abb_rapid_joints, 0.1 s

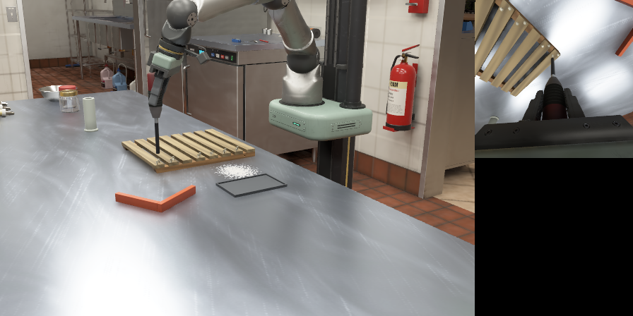R joints -41 50 -28 59 4 65 61, 686 262 195, 27 -20 -94, 62 78 1, 35. Torso joints 447. Base. Camera 1147 1540 455, -46 -84 -30, -88 48 0
MoveAbsJ [-40.8,49.7,-27.6,58.8,4.0,65.1,61.4], vmax, fine, tool0;
g_MoveTo 35.2;
Set_torso [446.9];
Set_base [0.0,0.0,0.0];

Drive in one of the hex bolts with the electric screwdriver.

MoveAbsJ [-41.2,49.8,-27.6,60.1,3.9,63.6,61.7], vmax, fine, tool0;
g_MoveTo 25.3;
Set_base [0.0,0.1,0.0];
